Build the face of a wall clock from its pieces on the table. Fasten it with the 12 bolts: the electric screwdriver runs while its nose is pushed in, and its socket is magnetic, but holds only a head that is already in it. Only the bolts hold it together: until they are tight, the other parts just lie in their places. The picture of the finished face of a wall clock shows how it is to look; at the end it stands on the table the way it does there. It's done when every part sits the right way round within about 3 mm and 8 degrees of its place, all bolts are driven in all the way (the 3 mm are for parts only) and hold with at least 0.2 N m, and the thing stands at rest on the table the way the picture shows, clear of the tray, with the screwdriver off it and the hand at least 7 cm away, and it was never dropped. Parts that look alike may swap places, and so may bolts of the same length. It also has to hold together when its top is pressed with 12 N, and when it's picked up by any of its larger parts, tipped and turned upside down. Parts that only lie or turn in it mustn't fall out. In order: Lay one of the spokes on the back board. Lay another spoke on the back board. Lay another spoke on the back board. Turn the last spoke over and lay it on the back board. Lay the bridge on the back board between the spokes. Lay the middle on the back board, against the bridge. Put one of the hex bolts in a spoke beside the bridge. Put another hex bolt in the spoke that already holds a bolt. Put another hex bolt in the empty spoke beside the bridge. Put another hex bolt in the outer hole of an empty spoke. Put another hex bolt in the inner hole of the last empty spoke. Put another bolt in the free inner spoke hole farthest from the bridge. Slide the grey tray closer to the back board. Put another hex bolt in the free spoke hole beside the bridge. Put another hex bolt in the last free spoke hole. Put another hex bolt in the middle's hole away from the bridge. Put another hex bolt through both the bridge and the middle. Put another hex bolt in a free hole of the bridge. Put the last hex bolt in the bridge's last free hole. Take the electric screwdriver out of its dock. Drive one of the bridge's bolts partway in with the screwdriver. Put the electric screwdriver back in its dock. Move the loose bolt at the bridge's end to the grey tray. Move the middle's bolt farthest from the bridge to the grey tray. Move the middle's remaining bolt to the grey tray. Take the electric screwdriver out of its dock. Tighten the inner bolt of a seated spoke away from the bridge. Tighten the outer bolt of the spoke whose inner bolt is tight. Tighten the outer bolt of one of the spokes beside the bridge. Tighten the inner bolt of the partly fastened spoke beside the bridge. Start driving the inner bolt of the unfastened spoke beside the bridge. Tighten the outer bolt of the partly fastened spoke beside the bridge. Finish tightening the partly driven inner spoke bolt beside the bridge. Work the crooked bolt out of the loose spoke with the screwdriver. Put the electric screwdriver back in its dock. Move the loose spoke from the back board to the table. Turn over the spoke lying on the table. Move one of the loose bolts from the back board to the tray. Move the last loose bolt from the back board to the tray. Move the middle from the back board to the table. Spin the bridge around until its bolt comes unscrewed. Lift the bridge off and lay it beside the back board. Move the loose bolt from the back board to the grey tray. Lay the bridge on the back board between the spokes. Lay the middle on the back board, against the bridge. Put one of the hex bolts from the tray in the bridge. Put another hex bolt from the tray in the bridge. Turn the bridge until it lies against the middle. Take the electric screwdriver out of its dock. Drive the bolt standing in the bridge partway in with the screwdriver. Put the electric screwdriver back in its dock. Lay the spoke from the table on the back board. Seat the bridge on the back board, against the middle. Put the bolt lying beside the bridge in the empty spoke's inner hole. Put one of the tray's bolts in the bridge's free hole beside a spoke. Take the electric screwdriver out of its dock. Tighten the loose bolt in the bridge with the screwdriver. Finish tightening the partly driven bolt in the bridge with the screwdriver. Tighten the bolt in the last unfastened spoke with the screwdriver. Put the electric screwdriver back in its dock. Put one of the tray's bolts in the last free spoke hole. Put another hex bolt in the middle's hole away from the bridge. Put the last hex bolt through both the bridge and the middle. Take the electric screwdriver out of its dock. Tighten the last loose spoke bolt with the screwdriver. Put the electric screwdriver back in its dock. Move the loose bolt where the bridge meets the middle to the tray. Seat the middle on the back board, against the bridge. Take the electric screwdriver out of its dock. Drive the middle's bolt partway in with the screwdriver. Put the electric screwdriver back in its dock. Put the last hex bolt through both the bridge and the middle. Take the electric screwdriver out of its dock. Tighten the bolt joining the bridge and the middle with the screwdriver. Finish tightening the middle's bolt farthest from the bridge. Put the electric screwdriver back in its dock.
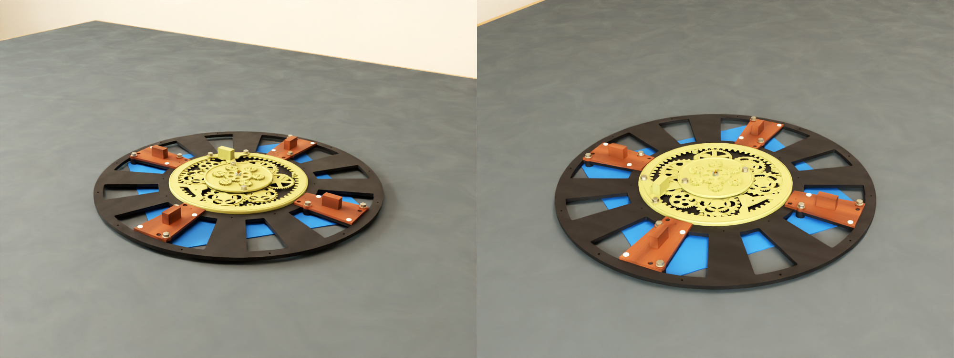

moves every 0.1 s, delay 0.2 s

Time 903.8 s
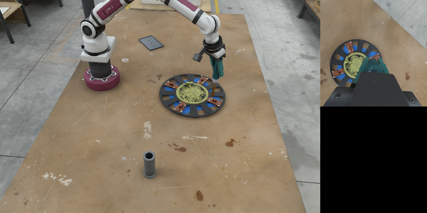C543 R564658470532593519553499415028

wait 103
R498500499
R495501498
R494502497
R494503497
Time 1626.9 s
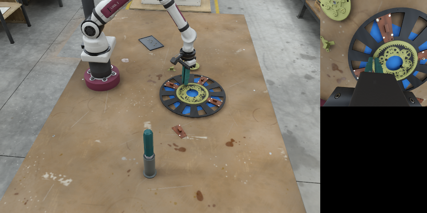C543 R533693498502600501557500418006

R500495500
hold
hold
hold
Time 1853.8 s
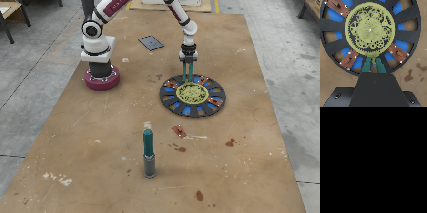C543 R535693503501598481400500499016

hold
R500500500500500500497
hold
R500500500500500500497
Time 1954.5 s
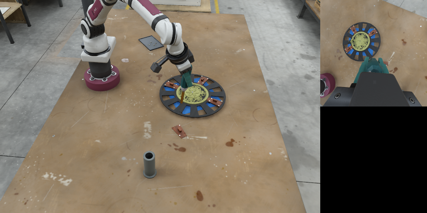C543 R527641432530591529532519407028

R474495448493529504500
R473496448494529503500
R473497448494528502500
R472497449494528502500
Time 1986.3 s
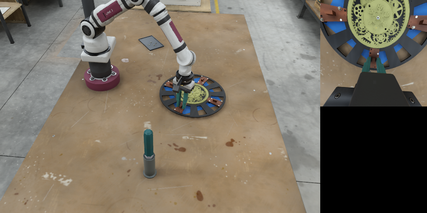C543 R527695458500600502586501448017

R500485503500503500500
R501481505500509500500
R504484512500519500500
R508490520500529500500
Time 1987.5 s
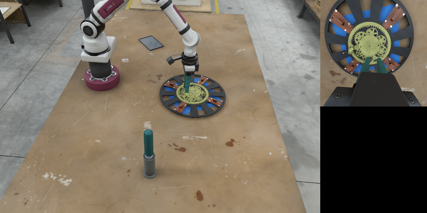C543 R533686478501600498501498400022

R509499526500538499500
R509500525500536500500
R507499519501528500500
R504499513501519500500
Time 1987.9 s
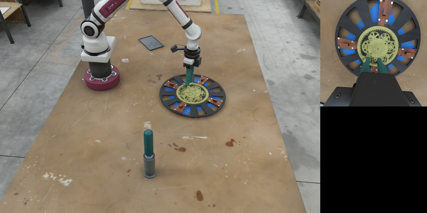C543 R536685488501600497453498412022

R502499506501510499500
hold
R500500500
hold
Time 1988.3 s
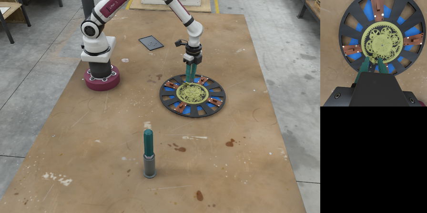C543 R538685494500600498429499430026

hold
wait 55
R499502502
R498505503500500500497
R496509504500499501500
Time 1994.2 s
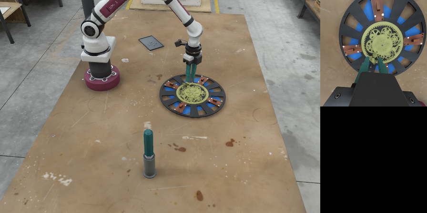C543 R538685494501600498429499430026

R495512506
R495511506500499500500
R496507504
R498503502500500500497
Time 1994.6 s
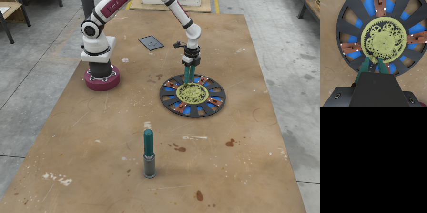C543 R536688495500600498429499429026

hold
R500501500500500500497
hold
R500500500500500500497
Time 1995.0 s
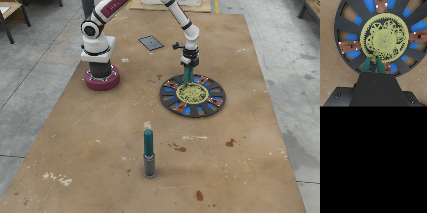C543 R535690496500600498430499429017

hold
hold
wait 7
R500500499501500500500
hold
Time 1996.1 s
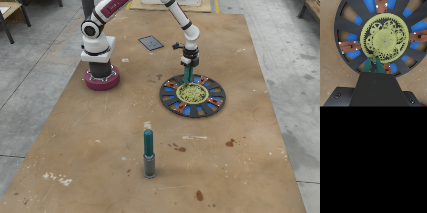C543 R535690496500600498430499429014

R500500499
hold
hold
hold
hold
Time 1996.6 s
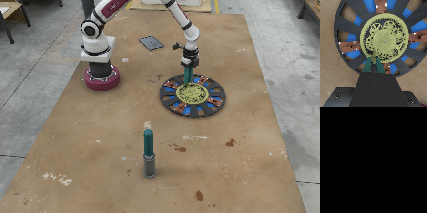C543 R535690496500600499430499429014

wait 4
R500501500
R500503500
R500504500
R500504500
R500504500
R500504500
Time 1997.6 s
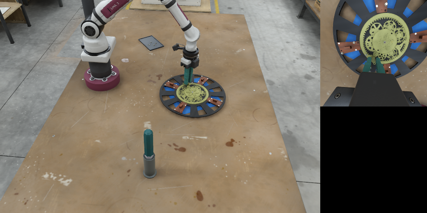C543 R535691496500600499430499429014

hold
R500502500
hold
hold
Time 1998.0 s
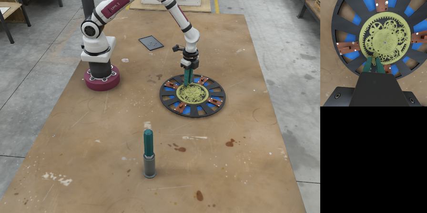C543 R535693496500600499430499429014

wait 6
R500500500500500500497
hold
hold
R500500500500500500497
hold
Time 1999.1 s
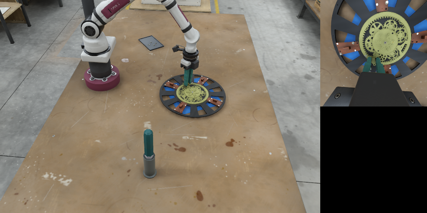C543 R535693496500600499430499429011

hold
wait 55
R500500500500499500500
R500501500500498500500
R500501500500496500500
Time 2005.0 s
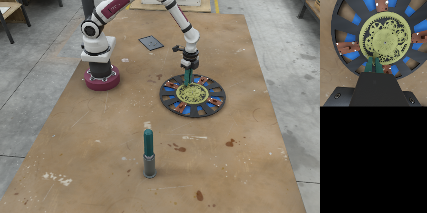C543 R535693496500600499430499429007

R500501499500495500500
R500501499500494500500
R500501499500495500500
R501501499500494500500
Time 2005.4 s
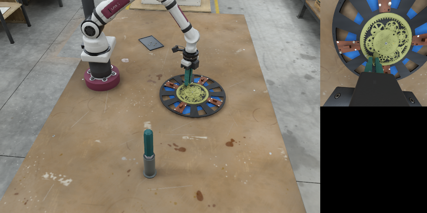C543 R536693496500600499434499425007

R501501498500494500500
R501501499500496500500
R500501500500498500500
R500501500
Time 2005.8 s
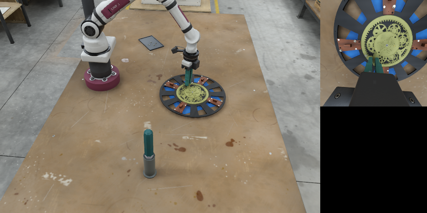C543 R536693495500600499440500420007

hold
hold
hold
hold
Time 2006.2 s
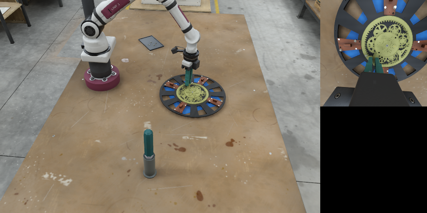C543 R536693495501600499441500419007

hold
hold
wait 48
R500501500500498500500
R501501499500496500500
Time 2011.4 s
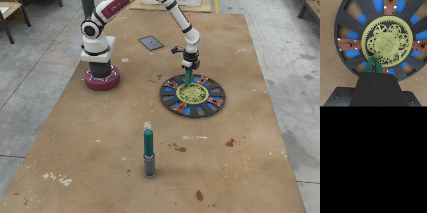C543 R536693495501600499441500419007

R501501499500496500500
hold
R500501500500499500500
hold
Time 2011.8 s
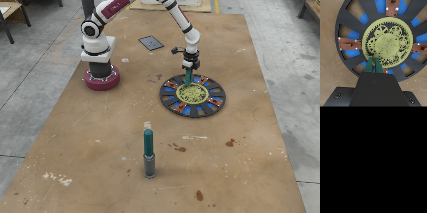C543 R536693495501600499445500417007

hold
hold
hold
hold
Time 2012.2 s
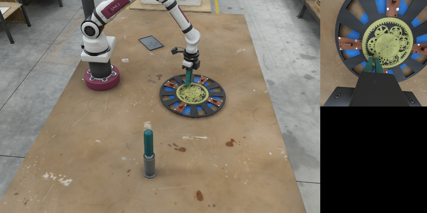C543 R536693495501600499445500416007

hold
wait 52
R500500500499500500500
R500500500499499500500
R500500500499497500500
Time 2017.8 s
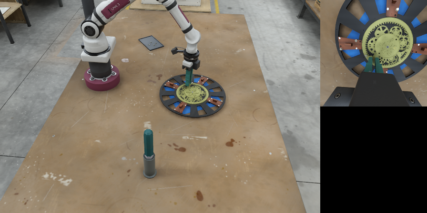C543 R536693495501600499445500416007

R500500499
R500500499499499500500
hold
hold
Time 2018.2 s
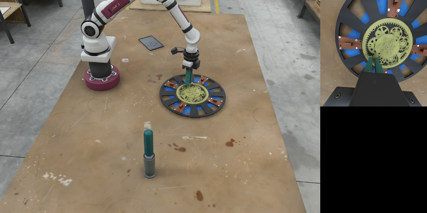C543 R536693495501600498448499415007

hold
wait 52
R500500500500500500496
R500500500500500500497
R500500500500500500504
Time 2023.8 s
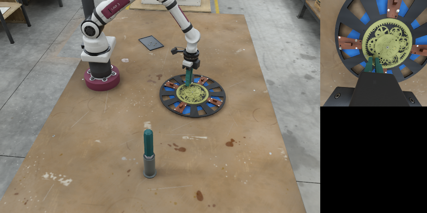C543 R536693495501600497448498415007

hold
hold
hold
hold
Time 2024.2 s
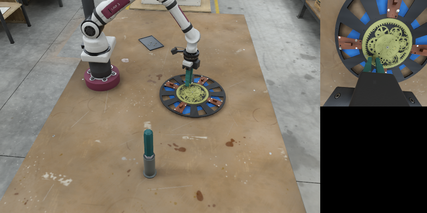C543 R536693495501600497448498415011

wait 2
R500499500
R500497500
R500495500
R500494500
R500493500
R500493500
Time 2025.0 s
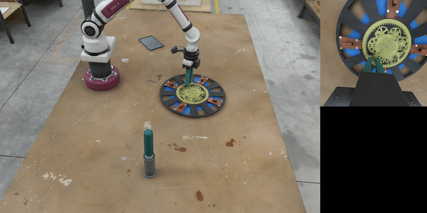C543 R536692495501600497448498415011

R502491499
R504488498500500500515
R507487495
R510489493
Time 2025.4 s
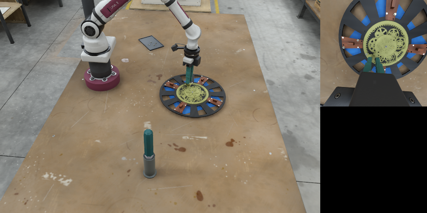C543 R537688495501600497448498415011

R512492492
R512495493
R510497494500500500500
R506498496
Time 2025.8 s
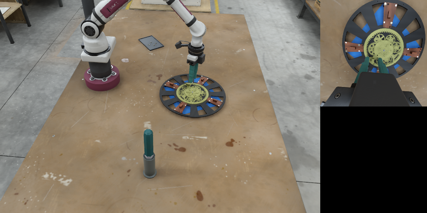C543 R540684492501600498448498415026

R503499498
hold
hold
hold
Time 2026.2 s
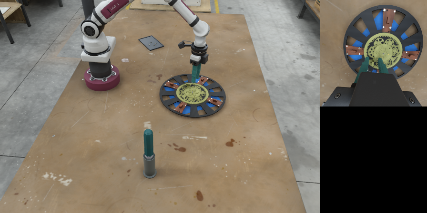C543 R544683490500600498448498415026

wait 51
R499500500500501500500
R497501503499504499500
R493502507498508498497
R488503512496515497509
R484503516495520496500
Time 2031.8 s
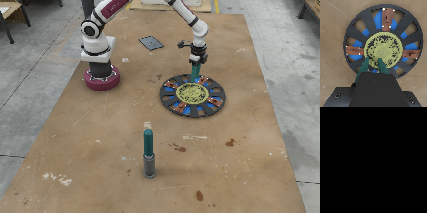C543 R543683491502600496444498417026

R481504518495523495497
R481505517495522495500
R484507515496519496500
R488510511498515496497
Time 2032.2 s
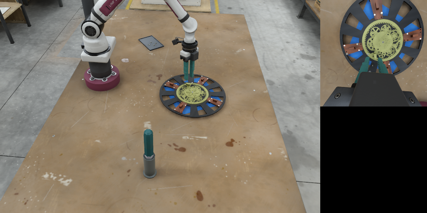C543 R535685498506599488423497436025

R494511506499509498500
R498509503500504499497
R499505501500501500500
R499501500500500500497
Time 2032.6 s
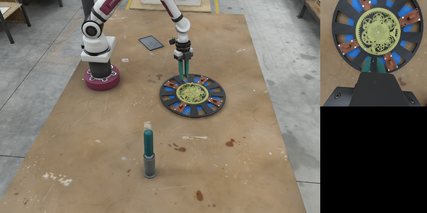C543 R531689502508598483413499451014

hold
hold
hold
hold
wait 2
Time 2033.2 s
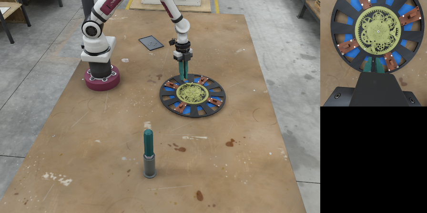C543 R531689502508598483412499452011

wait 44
R499501501
R497505506500499500500
R496508509
R496509508
R497509506
R498507503
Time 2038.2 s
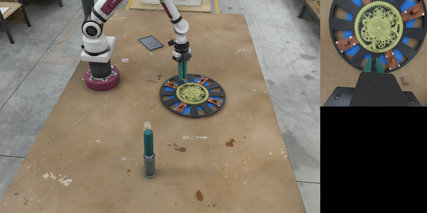C543 R530692504509598483413499451011

R500505501
R500503500
hold
hold
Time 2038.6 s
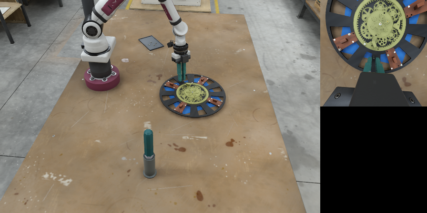C543 R529694505509598483413499451011

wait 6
R500501500
R500502500
hold
R500500500500499500489
hold
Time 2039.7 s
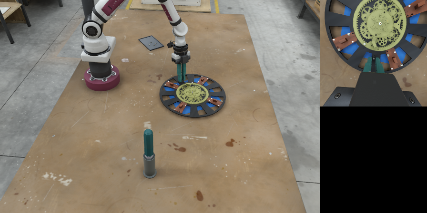C543 R529695505509598483413499451011

R500500500500500500500
hold
hold
hold
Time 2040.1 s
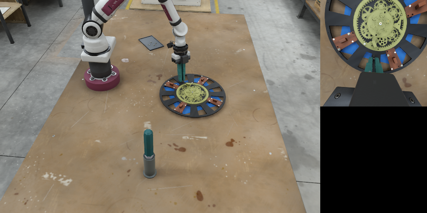C543 R529695505509598483413499450006

hold
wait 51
R500498500
R500494500
R500488498499498500500
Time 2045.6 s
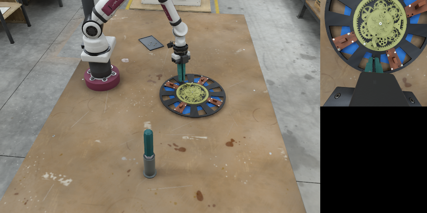C543 R529695505509598483413499450006

R500483495497494501500
R499483492494487503500
R498489488490479505500
R498496484486473506500
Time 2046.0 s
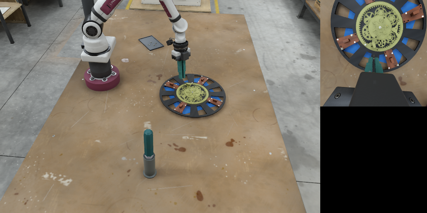C543 R529689504509598481416497445006

R498499482485470507500
R498499482484469509500
R498499482484469511500
R499499482484470512500
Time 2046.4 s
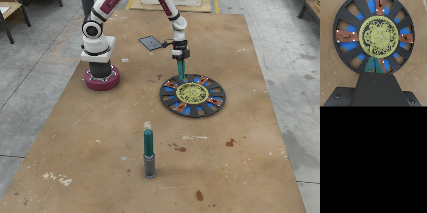C543 R529687497511594467445478419006

R499499482484471513500
R499498482483471515500
R499498481483472516500
R499498481484473517500
